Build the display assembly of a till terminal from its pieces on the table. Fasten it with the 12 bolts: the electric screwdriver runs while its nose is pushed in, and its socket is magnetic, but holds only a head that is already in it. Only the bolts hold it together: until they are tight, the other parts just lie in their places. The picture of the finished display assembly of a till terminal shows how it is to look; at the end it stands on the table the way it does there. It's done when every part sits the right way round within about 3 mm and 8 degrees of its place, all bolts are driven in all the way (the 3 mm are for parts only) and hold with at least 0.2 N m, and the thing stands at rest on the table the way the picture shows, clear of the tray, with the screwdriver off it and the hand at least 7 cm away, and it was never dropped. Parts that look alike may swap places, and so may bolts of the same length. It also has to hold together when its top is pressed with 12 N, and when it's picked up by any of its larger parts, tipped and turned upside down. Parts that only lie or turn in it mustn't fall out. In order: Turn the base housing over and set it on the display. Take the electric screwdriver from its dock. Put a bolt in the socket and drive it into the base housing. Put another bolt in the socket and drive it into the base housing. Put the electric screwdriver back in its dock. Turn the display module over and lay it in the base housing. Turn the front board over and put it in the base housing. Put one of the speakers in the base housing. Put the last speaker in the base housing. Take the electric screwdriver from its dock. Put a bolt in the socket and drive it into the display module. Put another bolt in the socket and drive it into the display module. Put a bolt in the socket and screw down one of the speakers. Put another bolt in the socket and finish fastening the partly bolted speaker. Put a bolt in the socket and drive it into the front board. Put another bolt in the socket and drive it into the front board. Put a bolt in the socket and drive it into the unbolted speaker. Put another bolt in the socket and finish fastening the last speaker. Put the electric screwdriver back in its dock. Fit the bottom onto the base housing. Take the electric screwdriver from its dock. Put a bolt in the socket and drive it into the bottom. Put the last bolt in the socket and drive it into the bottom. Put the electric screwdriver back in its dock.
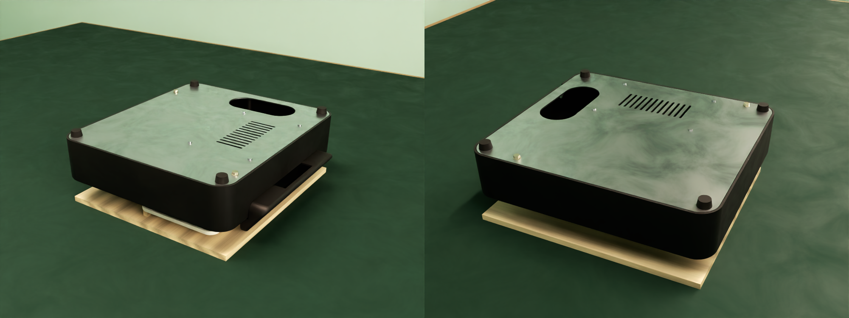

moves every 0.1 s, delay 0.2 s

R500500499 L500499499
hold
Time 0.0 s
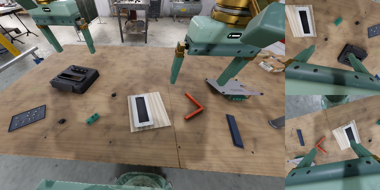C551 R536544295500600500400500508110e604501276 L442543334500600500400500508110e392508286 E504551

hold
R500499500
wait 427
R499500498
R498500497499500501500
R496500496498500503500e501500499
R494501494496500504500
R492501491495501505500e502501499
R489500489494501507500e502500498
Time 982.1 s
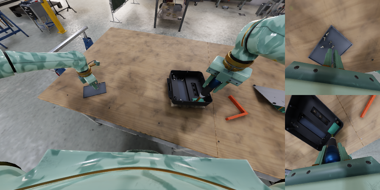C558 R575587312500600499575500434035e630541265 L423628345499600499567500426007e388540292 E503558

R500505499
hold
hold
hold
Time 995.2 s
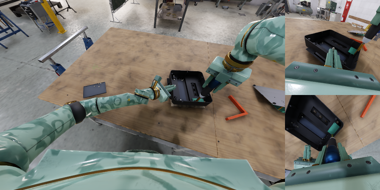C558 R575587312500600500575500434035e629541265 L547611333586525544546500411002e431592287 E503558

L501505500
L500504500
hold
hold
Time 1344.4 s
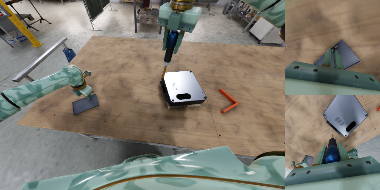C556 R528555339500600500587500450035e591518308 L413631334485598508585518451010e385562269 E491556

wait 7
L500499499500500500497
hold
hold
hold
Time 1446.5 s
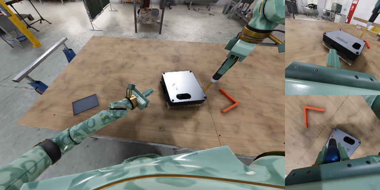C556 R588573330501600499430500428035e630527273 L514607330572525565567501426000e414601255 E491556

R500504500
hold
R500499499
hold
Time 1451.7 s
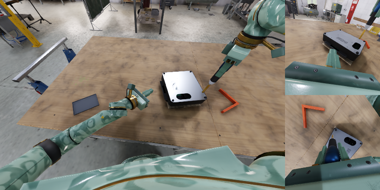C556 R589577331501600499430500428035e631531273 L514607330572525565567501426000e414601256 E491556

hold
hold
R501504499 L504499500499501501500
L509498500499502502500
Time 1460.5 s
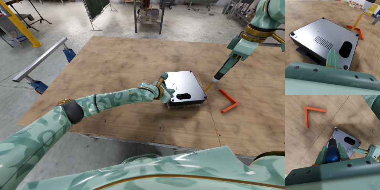C556 R591571331500600499430499428035e631530273 L546611331576550541547500412000e435580286 E491556

R543477512 L475476491496498502500
R545476512 L464478491492495503500
R547475511 L456485492489493504500
R547475512 L451490490487492504500
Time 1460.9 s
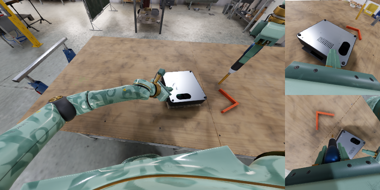C556 R607561335500600498430499428035e631528271 L539603329574553541549499413000e428576287 E491556

R546477512e493485510 L448493488486492505500e461483494
R539480511 L447494487485492505500
R531482508e491482509 L446494487485492505500
R520487505 L445493487485491506500
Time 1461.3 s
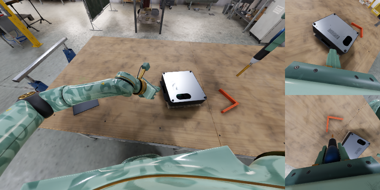C556 R627551340499600498430498428035e629524274 L519598325566564539559487420000e413569286 E491556

R510492503 L445493487485491506500
R504497501 L445493487486490506500
R502498500500500500500 L445493489487489507500
L445492489487489507500
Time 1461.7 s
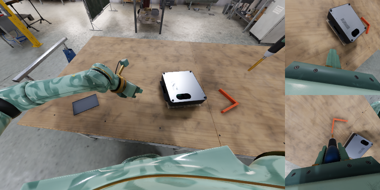C556 R637546343500600499430499428035e626519278 L496596320557576532570476432000e396559281 E491556

R500499500 L444491488488489507500
L443491488488489507500
L442492487488488508500
L443493487488488508500
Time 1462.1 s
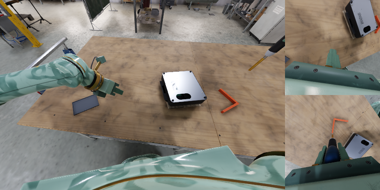C556 R637546343500600499430499428035e626519278 L473592315544586526582473449000e382549271 E491556

L444493488488488508500
L444493489489487508500
L445493489490487508500
L446493488491487509500
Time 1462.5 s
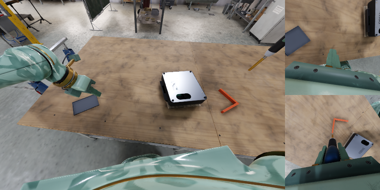C556 R637546343500600499430499428035e626519278 L449589310531593518592475469000e373541259 E491556

L446492488492487510500
L446491487492487510500
L445490486492487509500
L448491487492487509500
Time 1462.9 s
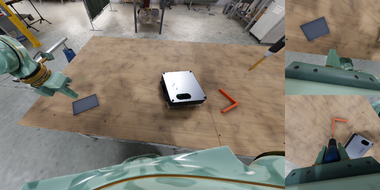C556 R637546343500600499430499428035e626519278 L426586306517598510598484489000e367536248 E491556

L454492489493488508500
L465494492495491506500
L477497494496495504500
L488498496498498503500
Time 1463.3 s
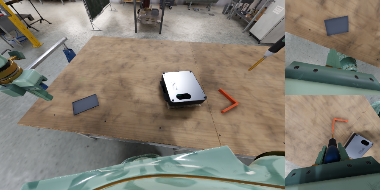C556 R637546343500600499430499428035e626519278 L405582301504600502600496509000e365534239 E491556

hold
hold
hold
hold
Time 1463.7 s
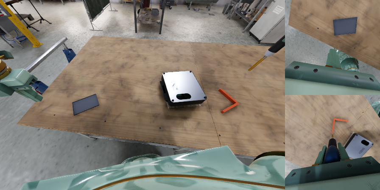C556 R637546343500600499430499428035e626519278 L399581299500600499599500513000e364534237 E491556

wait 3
B500499499
B499494496
B498486491
R502499499 B497477486
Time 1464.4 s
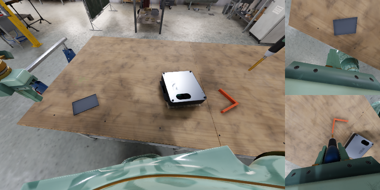C556 R637546343500600499430499428035e626519278 L399581299500600499599500513000e364534237 E491556

B496469480
B494462476
B493456472
B493451469
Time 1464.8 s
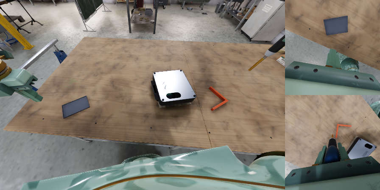C556 R637546343500600499430499428035e623519279 L399581299500600499599500513000e362534235 E491556

B492449467
B492448466
B492448466
B492450468
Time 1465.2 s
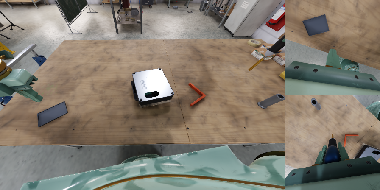C556 R637546343500600499430499428035e622519279 L399581299500600499599501513000e361533235 E491556

B493453471
B494458474
B495465478
B496474483
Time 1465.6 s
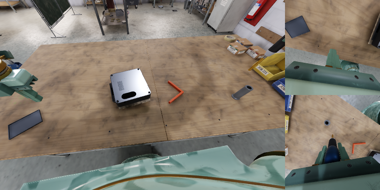C556 R637546343500600499430499428035e622519279 L399581299499600499599501513000e361534235 E491556

B498482488
B499491494
hold
hold
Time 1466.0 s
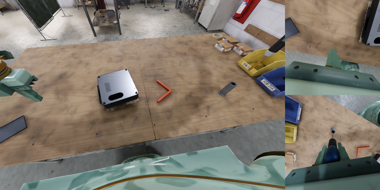C556 R637546344500600499430499428035e625519278 L399581299499600499599501513000e363534236 E491556

hold
hold
hold
hold
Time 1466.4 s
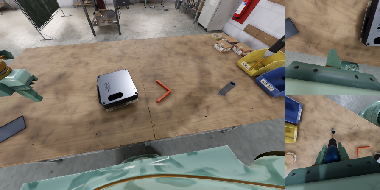C556 R637546343500600499430499428035e626519278 L399581299500600499599501513000e364534237 E491556

L499500499
hold
hold
hold
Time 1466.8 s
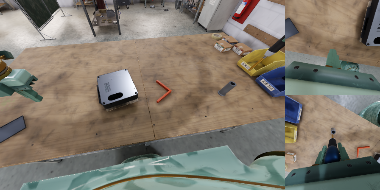C556 R637546343500600499430499428035e626519278 L399581299500600499599501513000e364534237 E491556

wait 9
E494498
E474490
E442478
E407465
E379455
E363449
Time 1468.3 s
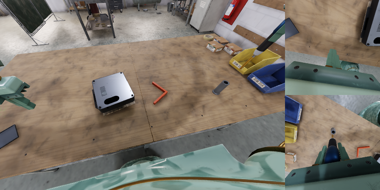C554 R626547355500600499437499422035e621519289 L393582289500600499598501522000e364534224 E486554

E362449
E376454
E403464
E439477
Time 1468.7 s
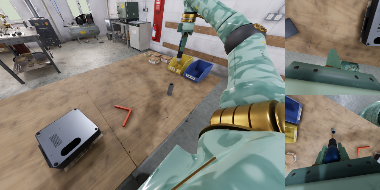C542 R545551400501600499486499401035e575523340 L379586223500600499572501569000e388538152 E455542

hold
hold
hold
hold
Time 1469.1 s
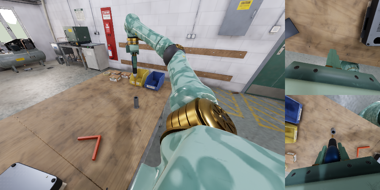C535 R486553404501600499520499402035e534526357 L388589182501600499545501589000e420541118 E436535

hold
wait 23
R501500498
R501503497
R501510497
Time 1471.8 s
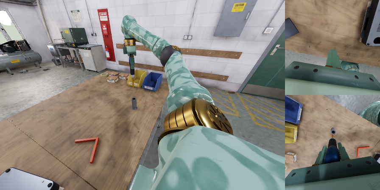C535 R484554403501600499521499402035e532526358 L388589181501600499544501590000e421541117 E435535

R500519497
R501529498
R502536499
R502540500
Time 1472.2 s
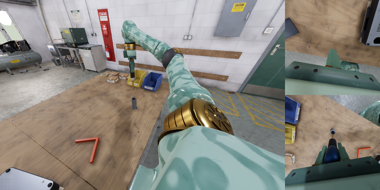C535 R484560402501600500521499402035e534529358 L388589181501600499544501590000e421541117 E435535

R501542499
R500542499
R500542499
R499538499
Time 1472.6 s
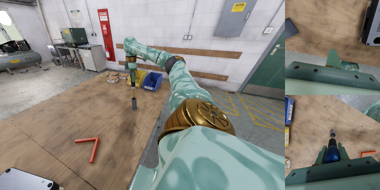C535 R484578402501600499521499402035e539537359 L388589181501600499544501590000e421541117 E435535

R499534500
R500527500
R500520499
R501512499
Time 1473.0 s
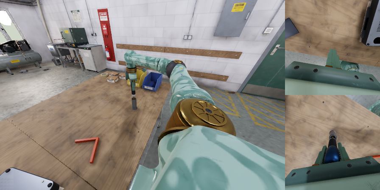C535 R484595402501600499521499402035e541541359 L388589181501600499544501590000e421541117 E435535

R501506499
hold
hold
hold
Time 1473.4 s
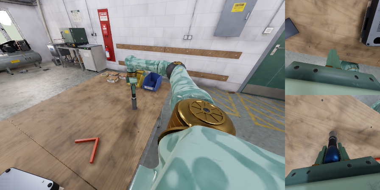C535 R484600402501600499521499402035e541543359 L388589181501600499544501590000e421541117 E435535

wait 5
R501499500
R501500499
R501501499
R500501498
R500501498
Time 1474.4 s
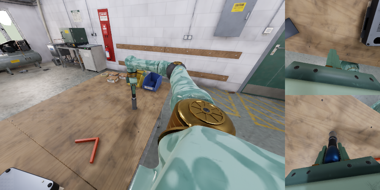C535 R484600402501600499521499402035e542543359 L388589181501600499544501590000e421541117 E435535

R500501498
R501501499
hold
hold
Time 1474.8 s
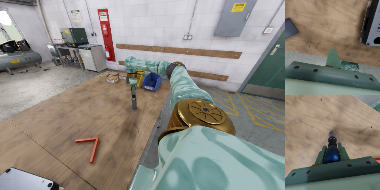C535 R484602402501600500521499402035e542543359 L388589181501600499544501590000e421541117 E435535

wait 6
R501500499500500500537
hold
hold
R500499500
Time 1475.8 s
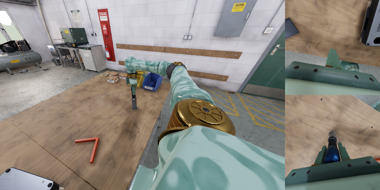C535 R484602402501600500521500402052e542543359 L388589181501600499544501590000e421541117 E435535

hold
hold
hold
hold
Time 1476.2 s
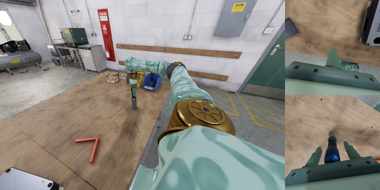C535 R484602402501600500521499402072e542543359 L388589181501600499544501590000e421541117 E435535

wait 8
R500499500 L500500500500500500521
R500494500
R500488499 L501499500500500500526
R501479499 L501499499
R501470499 L500499499500500500519
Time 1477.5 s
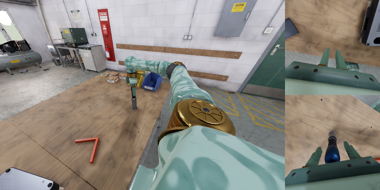C535 R484600402501600500521499402072e542543359 L388589181501600499544501590035e421541117 E435535

R500464499
R499461500
R499463500 L501500500
R500468500e494488500
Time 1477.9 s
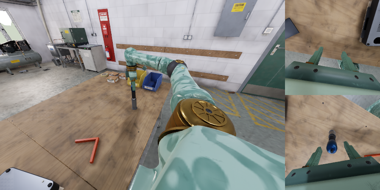C535 R484587401501600500521500402072e542541359 L388589181501600499544501590060e421541118 E435535

R501477500
R501486499
hold
hold
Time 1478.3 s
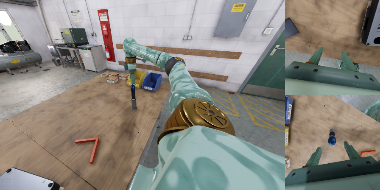C535 R483577402501600500521500402072e539538359 L388590181501600499544501590060e420541118 E435535

hold
R501499500
hold
hold
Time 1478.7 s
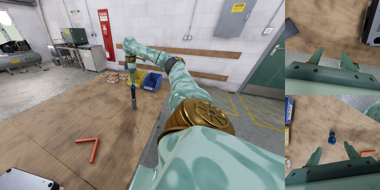C535 R483576402501600500521499402072e539537359 L388590181501600499544501590060e421541118 E435535

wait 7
E502500
E516502
E540505
E571510
E602514
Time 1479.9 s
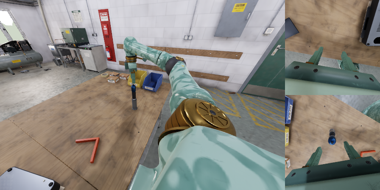C535 R486576402501600500519499402072e541537358 L387590183501600499545501589060e419541119 E436535

E629517
E649520
E661521
E664522
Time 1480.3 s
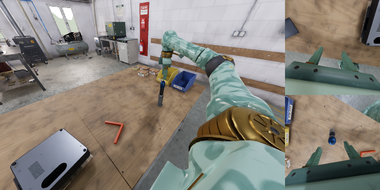C538 R550575396501600499482499402072e586536335 L378589228500600499575501566060e385540156 E457538

E658521
E643519
E621516
E592513
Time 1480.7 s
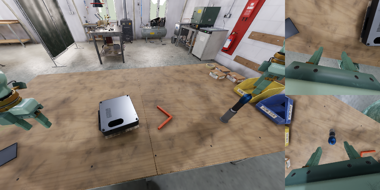C543 R645573327500600499424499435072e634534257 L406587306500600499600501504060e366538247 E497543

E559508
hold
hold
hold
